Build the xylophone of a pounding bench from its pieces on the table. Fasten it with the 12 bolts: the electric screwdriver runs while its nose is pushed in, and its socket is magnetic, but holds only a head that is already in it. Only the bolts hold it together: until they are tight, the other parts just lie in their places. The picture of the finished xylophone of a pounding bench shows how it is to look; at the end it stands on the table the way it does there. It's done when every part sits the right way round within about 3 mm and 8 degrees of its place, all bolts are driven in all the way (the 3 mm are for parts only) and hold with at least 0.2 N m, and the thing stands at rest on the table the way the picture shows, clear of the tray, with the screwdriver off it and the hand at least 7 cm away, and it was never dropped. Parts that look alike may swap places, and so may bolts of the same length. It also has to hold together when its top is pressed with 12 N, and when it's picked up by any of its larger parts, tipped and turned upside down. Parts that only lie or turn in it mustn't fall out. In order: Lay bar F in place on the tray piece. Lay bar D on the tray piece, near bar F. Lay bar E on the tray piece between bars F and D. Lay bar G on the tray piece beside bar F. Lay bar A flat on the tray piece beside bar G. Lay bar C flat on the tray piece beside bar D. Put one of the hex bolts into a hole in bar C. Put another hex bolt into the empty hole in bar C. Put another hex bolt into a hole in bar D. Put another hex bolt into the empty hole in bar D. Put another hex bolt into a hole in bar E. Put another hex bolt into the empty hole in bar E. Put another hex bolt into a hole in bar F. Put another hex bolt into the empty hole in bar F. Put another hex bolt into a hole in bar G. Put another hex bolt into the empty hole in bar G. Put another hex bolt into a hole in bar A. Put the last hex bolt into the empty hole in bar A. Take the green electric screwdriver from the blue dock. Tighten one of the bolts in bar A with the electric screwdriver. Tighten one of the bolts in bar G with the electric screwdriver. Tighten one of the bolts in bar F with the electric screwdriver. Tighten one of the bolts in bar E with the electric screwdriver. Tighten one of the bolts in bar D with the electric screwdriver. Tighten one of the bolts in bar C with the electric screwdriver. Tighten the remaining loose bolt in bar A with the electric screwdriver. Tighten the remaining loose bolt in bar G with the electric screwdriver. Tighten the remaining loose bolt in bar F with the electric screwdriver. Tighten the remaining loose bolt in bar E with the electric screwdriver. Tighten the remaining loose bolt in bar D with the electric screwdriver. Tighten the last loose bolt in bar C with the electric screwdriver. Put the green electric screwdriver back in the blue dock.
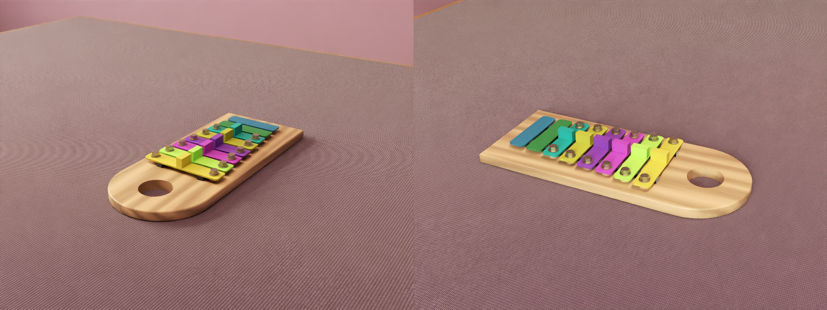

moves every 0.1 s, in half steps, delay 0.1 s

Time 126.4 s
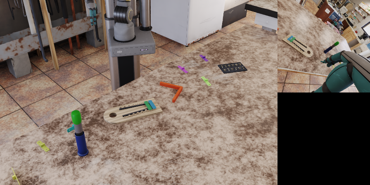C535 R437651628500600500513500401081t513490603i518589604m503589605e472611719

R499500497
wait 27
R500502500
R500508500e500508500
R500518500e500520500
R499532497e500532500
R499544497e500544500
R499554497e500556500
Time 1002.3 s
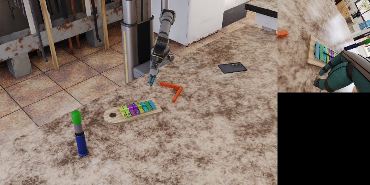C535 R513724590482598507473501404005t513527605i513551606m505537562e526672692

R572494594498496492500
R583484594495496492500
R597484588495496492500
R609488575496496491500e465512528
R621492563497494489500
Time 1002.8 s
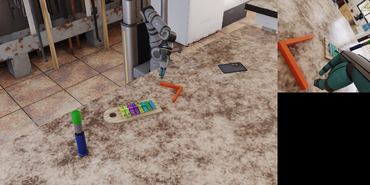C535 R529724608487599505476502403005t513527605i513551606m505537562e506675704

R626494554497494486500
R628498551498494485500
R628498551498494485500
R629500549499492486500
R629500549499492486500
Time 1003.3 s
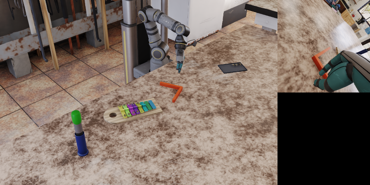C535 R552723618495600502480501402005t513527605i513551606m505537562e507674704

R629502549499492486500e532490482
R628500551498492485500
R627500553497492486500
R625500556497492486500
R625500561499492486500
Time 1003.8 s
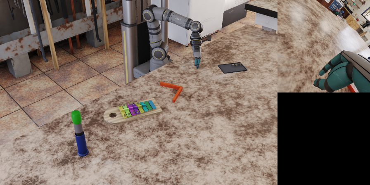C535 R582723630505600500486501401005t513527605i513551606m505537562e516672700

R623500564499494486500
R620500567498494487500
R619498569498494487500
R615498569498492487500
R606498564500494488500
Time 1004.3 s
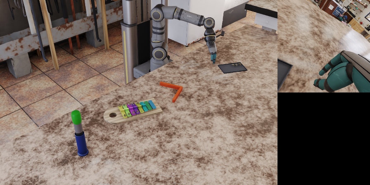C535 R607723643514599499490500400005t513527605i513551606m505537562e528671699

R594498556500494488500
R574500544
R550500533500496493500
R529500517
hold
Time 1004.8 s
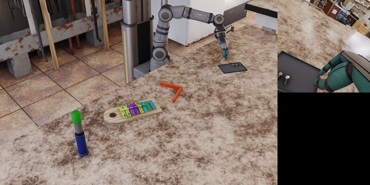C535 R623723653520598499494500400005t513527605i513551606m505537562e537672698

hold
R500500500
hold
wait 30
R501500498500496500500
R502500497501490498500
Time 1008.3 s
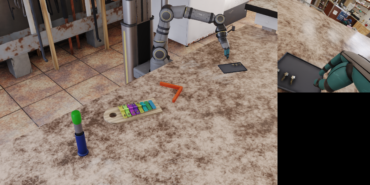C535 R624723654520598499495500400005t513527605i513551606m505537562e537672698

R505502496500480496500
R507502492500472493500
R510502492501464491500
R512504491502458489500
R512504491503454488500
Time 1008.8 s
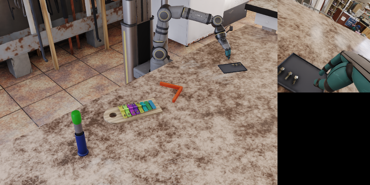C535 R626724653524597504514501401005t513527605i513551606m505537562e533671698

R513506489504454486500
R513506489505452487500
R513506489505452487500
R513504489505452487500
R513504489504454489500
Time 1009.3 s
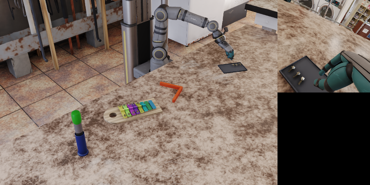C535 R629725652529594517546501411005t513527605i513551606m505537562e530671698

R514504488506454490500
R514504488506454490500
R514504488509452489500
R516504489509452489500
R516504489509452489500
